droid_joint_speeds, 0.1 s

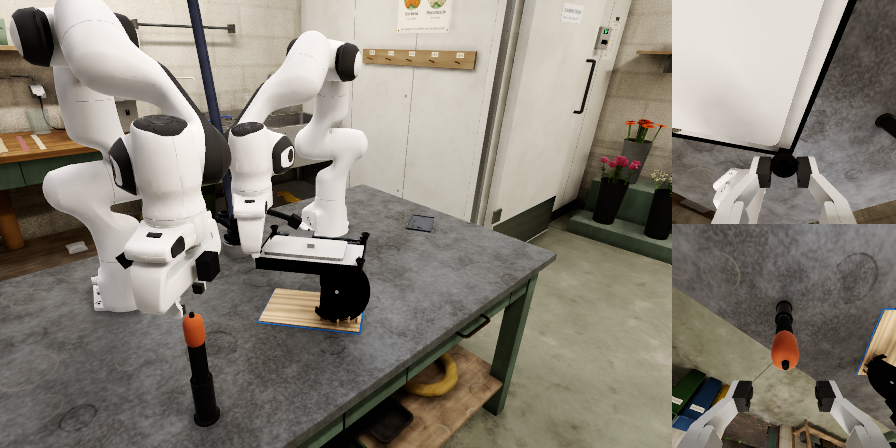R joints 1 -4 -2 133 0 50 -41, 563 -368 270, 1 0 -100, -64 76 0, 56. L joints 40 16 18 116 -7 48 -63, 380 -139 212, 0 0 -100, 82 -57 0, 22. Camera 1133 -550 649, -69 60 -41, 65 76 2

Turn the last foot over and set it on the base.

[0.00, 0.00, 0.00, 0.00, 0.00, 0.00, 0.00, 0.30, 0.00, 0.00, 0.00, 0.00, -0.01, 0.00, 0.01, 0.54]
